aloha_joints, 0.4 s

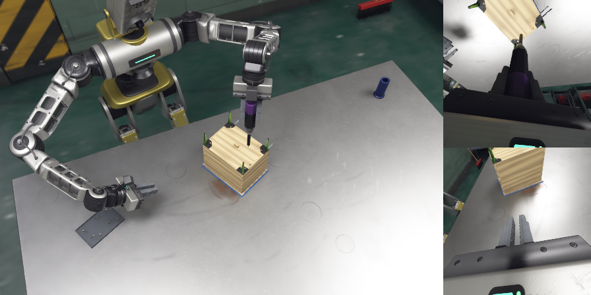R joints 63 59 -74 88 -45 65 -85, 456 -174 905, -4 84 -54, 100 8 4, 11. L joints 101 36 -66 83 92 -104 10, 518 166 1139, 24 -19 -95, 62 78 0, 34. Torso joints 377. Base. Camera 1176 -326 2148, -49 29 -82, 52 85 -1
[1.761, 0.625, -1.147, 1.443, 1.606, -1.809, 0.183, 0.31, 1.106, 1.026, -1.289, 1.534, -0.794, 1.131, -1.490, 0.10, 0.377, 0.000, 0.000, 0.000]

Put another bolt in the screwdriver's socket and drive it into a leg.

[1.688, 0.734, -1.138, 1.432, 1.572, -1.774, 0.045, 0.21, 1.187, 1.102, -1.343, 1.512, -1.019, 1.259, -1.466, 0.10, 0.377, 0.000, 0.000, 0.000]
